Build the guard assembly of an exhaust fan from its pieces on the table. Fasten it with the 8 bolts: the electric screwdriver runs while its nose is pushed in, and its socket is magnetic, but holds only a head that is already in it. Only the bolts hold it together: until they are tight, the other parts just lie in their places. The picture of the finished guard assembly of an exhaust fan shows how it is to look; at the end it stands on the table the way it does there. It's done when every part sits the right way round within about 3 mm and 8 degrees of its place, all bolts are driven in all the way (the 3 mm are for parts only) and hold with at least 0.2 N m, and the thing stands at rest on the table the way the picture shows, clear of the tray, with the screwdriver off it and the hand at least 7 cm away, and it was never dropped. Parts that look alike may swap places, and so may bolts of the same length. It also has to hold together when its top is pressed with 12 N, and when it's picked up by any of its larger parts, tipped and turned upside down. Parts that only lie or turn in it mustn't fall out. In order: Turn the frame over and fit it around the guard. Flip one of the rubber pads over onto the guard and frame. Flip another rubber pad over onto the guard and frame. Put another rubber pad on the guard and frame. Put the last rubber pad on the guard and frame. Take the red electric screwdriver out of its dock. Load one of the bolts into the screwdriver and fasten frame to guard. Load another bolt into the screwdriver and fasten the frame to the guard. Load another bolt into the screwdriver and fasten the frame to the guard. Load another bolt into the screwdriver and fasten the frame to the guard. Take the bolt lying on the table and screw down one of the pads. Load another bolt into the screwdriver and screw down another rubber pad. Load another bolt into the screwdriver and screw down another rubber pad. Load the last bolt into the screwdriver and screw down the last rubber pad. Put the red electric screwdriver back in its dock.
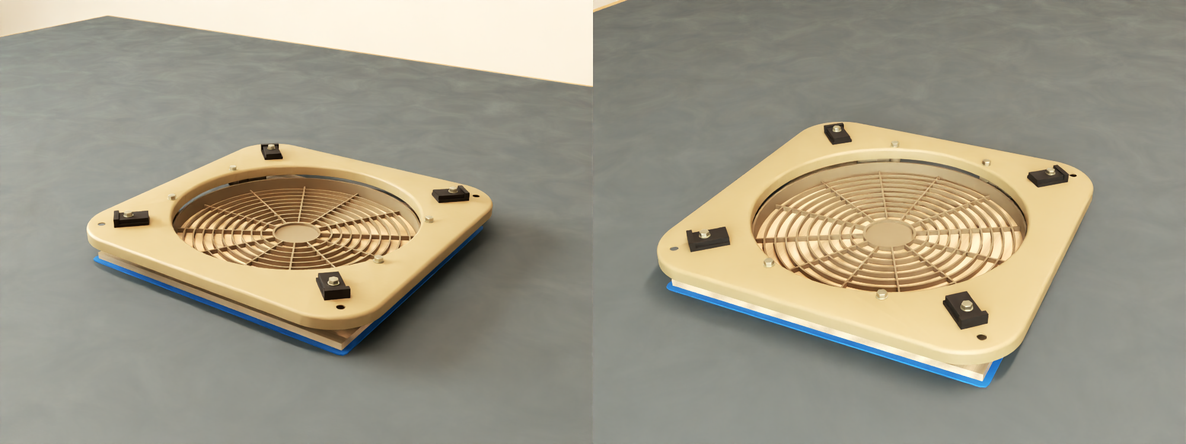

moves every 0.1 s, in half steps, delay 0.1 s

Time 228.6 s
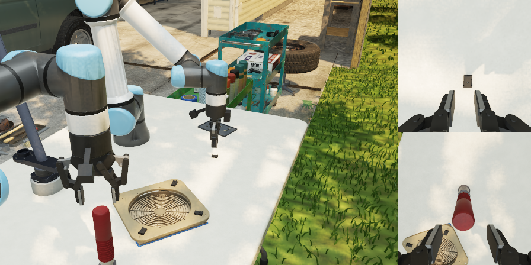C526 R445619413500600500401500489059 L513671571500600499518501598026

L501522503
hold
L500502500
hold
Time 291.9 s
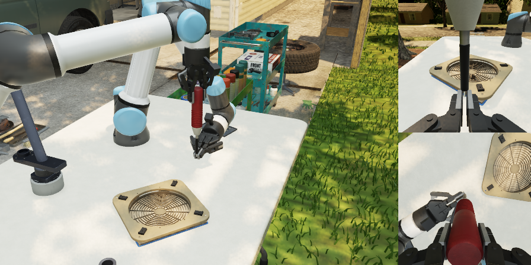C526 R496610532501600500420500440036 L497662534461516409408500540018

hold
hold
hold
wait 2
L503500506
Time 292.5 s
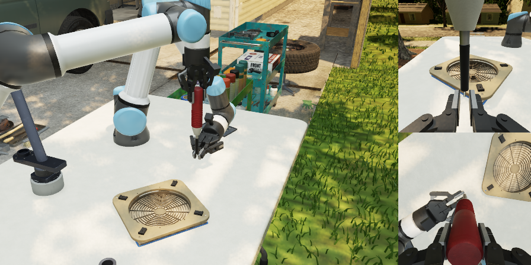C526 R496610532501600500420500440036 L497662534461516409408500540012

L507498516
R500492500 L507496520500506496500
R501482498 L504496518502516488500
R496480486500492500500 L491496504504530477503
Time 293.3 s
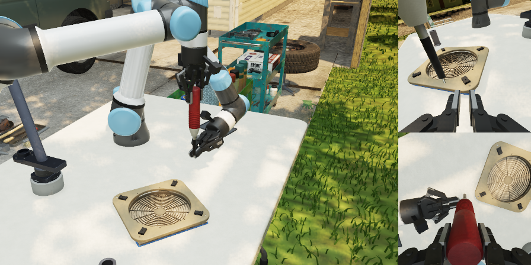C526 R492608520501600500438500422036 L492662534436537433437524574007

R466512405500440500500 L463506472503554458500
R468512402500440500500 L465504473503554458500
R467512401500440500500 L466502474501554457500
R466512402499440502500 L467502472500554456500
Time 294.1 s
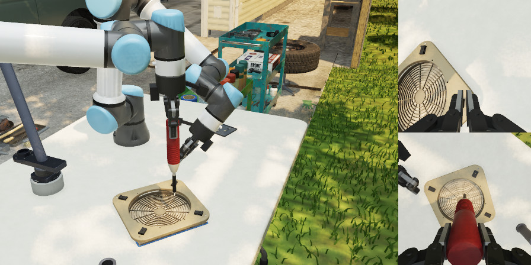C526 R477615477501600501526501403036 L477663521443581488532536588000

R471510417497448501500 L468502471495552456500
R481510436498460499500 L469504469493552455500
R487516458500474500500 L470504467492552454500
R491522479499486502500 L469506469491550456500
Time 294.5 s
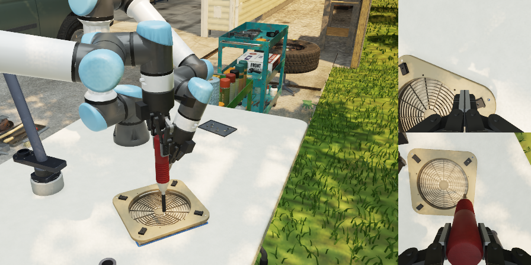C526 R472619462501600502555501416036 L470664514471596502574520564000

R498522492 L471506470490546457500
R501518498498498499500 L475512475492538466500
L482522483493526475500
R499498502500500500500 L491530492496514486500
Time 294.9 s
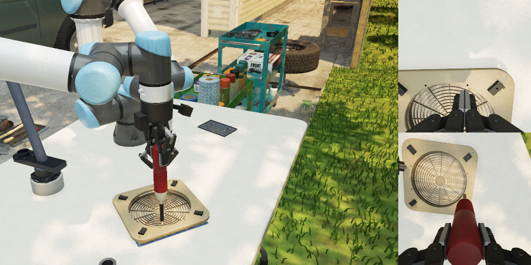C526 R472623461501600501557500418036 L465667508498600501592502539000

L495530497
L497522501498500499500
hold
hold
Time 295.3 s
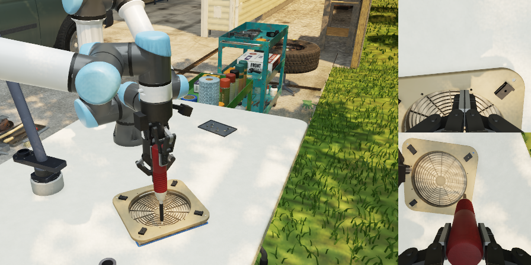C526 R472623461501600501557500418036 L464672508500600500593500537000

hold
hold
hold
hold
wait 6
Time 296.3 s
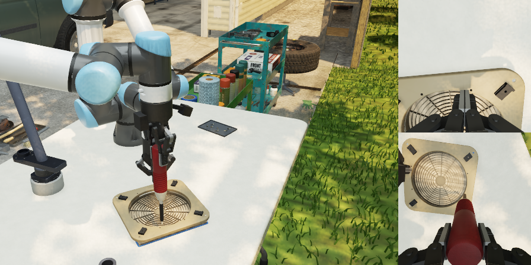C526 R472623461501600501557500418036 L464672508500600500593500537000

hold
hold
hold
hold
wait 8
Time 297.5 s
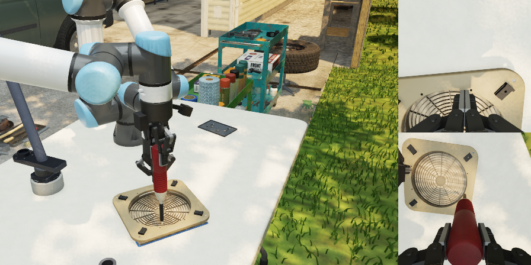C526 R472623461501600501557500418036 L464672508500600500593500537000

hold
hold
hold
hold
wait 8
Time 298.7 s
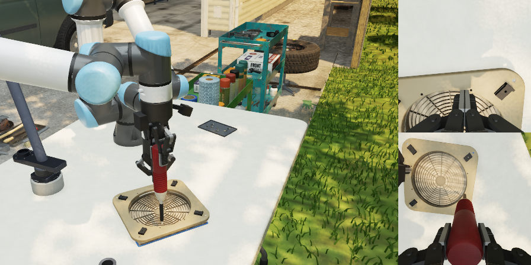C526 R472623461501600501557500418036 L464672508500600500593500537000

hold
hold
hold
hold
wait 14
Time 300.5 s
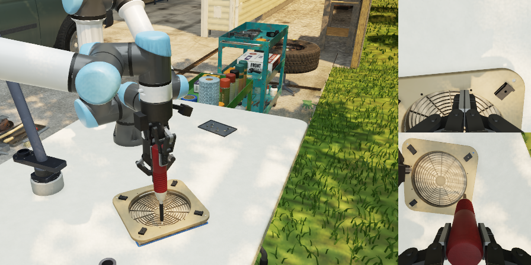C526 R472623461501600501557500418036 L464672508500600500593500537000

hold
hold
hold
hold
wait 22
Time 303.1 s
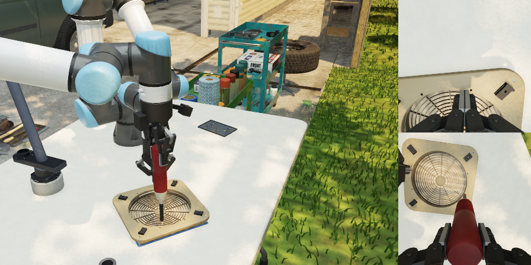C526 R472623461501600501557500418036 L464672508500600500593500537000

hold
hold
hold
hold
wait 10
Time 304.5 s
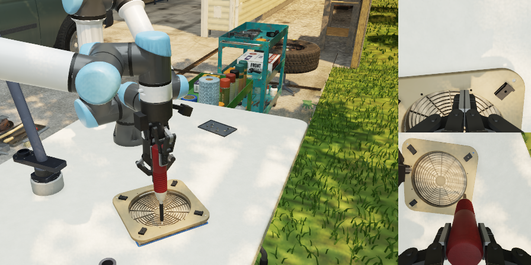C526 R472623461501600501557500418036 L464672508500600500593500537000

hold
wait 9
R498498499 L500502500
R497502498 L501508498
R495504497 L501512498
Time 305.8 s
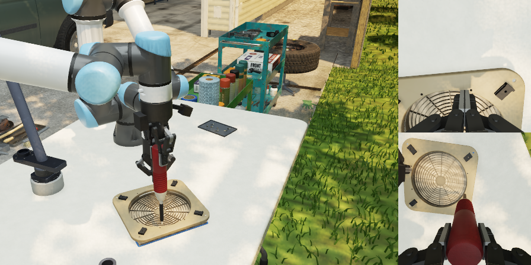C526 R472623461501600501557500418036 L464672508500600500593500537000

R493504496 L501514498
R493502496 L501512498
R497502498 L500508500
R498502499 L500504500
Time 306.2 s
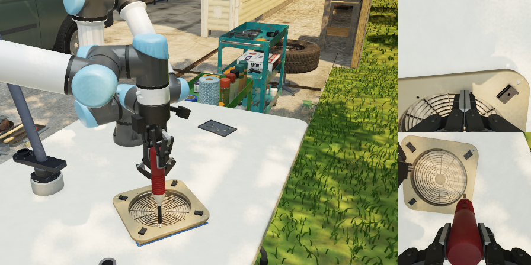C526 R470625460501600501557500418036 L465675508500600500593500537000

R501502498 L499504502
R501502498 L499506502
L499508502
R500500500
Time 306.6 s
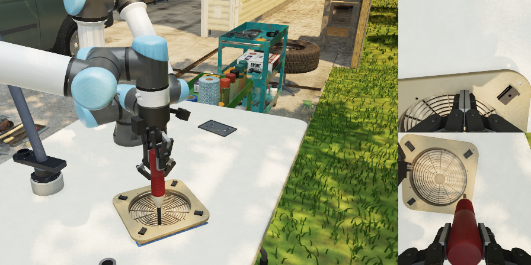C526 R470626460500600501557500418036 L464675508500600500593500537000

L499510502
L498512503
L498516503
hold
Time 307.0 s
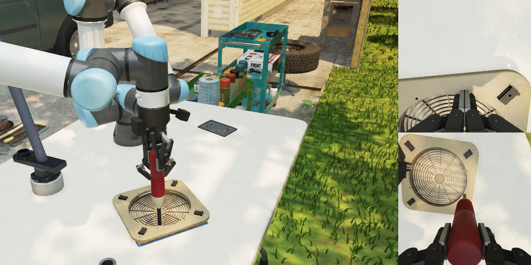C526 R470626460501600501557500418036 L464675508501600500593500537000

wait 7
R502500501
R502502501
R500504500
R500508500
R500508500
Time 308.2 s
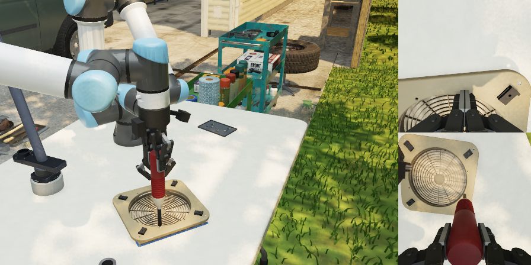C526 R470627460501600501557500418036 L464675508501600500593500537000

R500508500
R500510500
hold
R498506499
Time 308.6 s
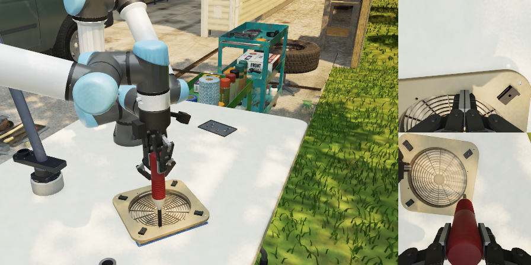C526 R471628460500600501557501418036 L464675508501600500593500537000

hold
R498508499
hold
hold
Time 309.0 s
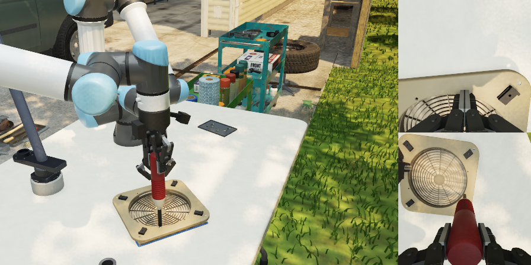C526 R470628460501600501557501418036 L464675508501600500593500537000

hold
hold
hold
R500508500
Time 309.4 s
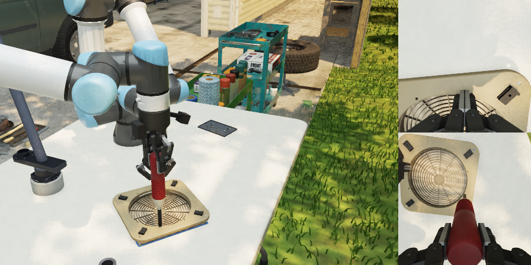C526 R470628460501600501557501418036 L464675508501600500593500537000

hold
R498508499
R498508499
hold
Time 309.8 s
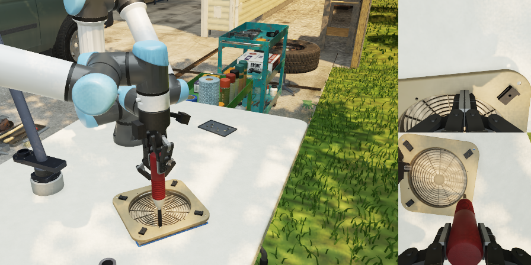C526 R470628460501600501557500418036 L464675508501600500593500537000

hold
hold
hold
hold
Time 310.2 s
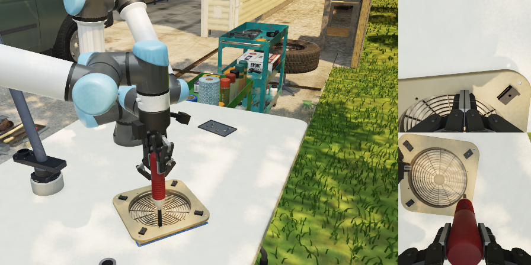C526 R471628460501600501557501418036 L464675508501600500593500537000

hold
R500510500
hold
R498510499
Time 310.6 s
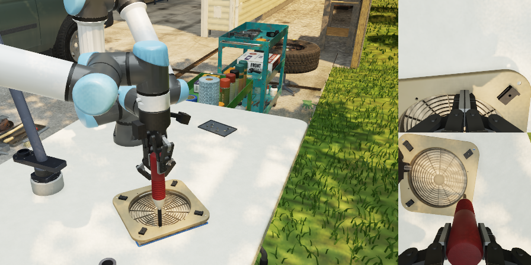C526 R471628460501600501557501418036 L464675508501600500593500537000

hold
hold
hold
R498512499
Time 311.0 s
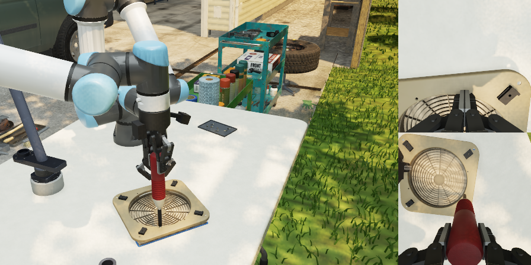C526 R471628460501600501557501418036 L464675508501600500593500537000

hold
hold
hold
hold
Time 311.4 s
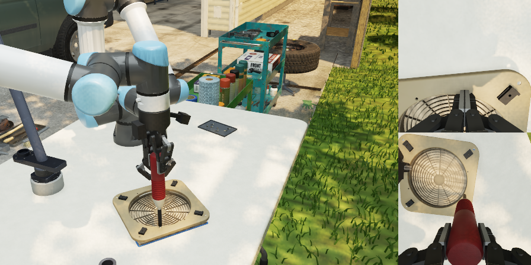C526 R471628460501600501557501418036 L464675508501600500593500537000

hold
R498514499
hold
hold
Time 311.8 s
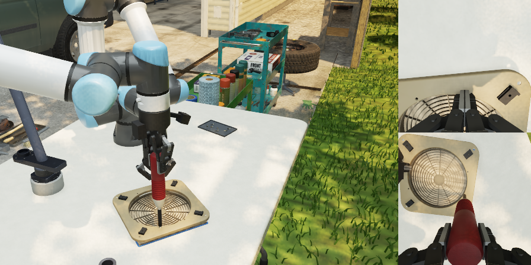C526 R471628460501600501557501418036 L464675508501600500593500537000

hold
hold
hold
hold
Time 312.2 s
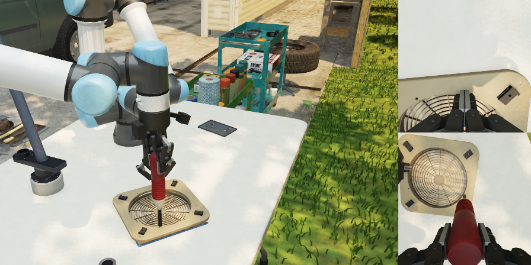C526 R471628460501600501557500418036 L464675508501600500593500537000

hold
hold
hold
hold
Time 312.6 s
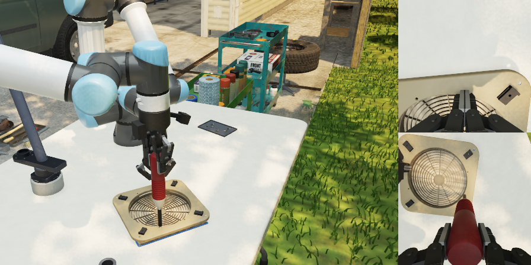C526 R471628460501600501557500418036 L464675508501600500593500537000

hold
hold
hold
hold
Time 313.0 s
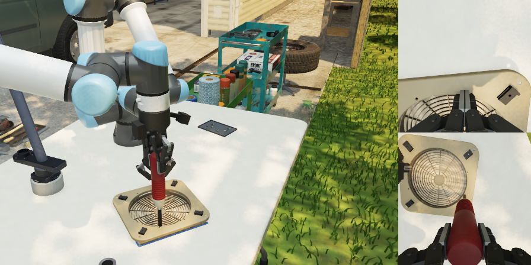C526 R471628460501600501557500418036 L464675508501600500593500537000

hold
hold
hold
hold
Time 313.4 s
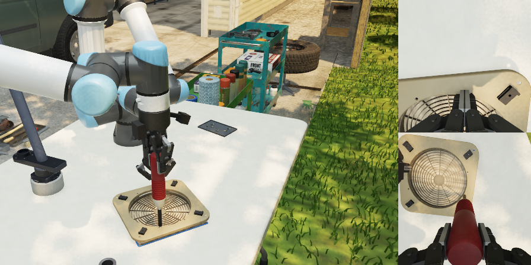C526 R471628460501600501557500418036 L464675508501600500593500537000

hold
hold
hold
hold
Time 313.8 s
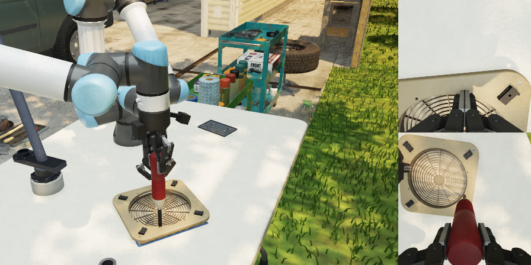C526 R471628460501600501557500418036 L464675508501600500593500537000

hold
hold
hold
hold
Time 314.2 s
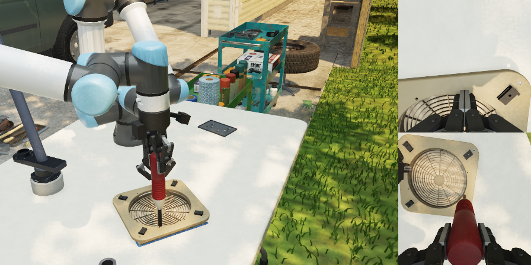C526 R471628460501600502557500418036 L464675508501600500593500537000

hold
hold
R497510498
R497504498
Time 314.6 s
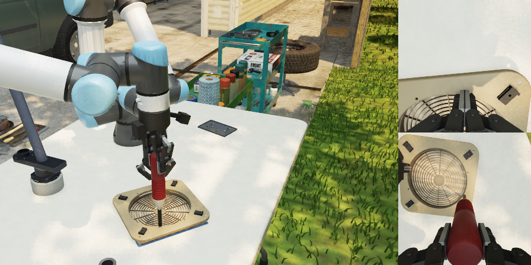C526 R471628460501600501557500418036 L464675508501600500593500537000

R497496498
R497488501
R499484502
R502478501
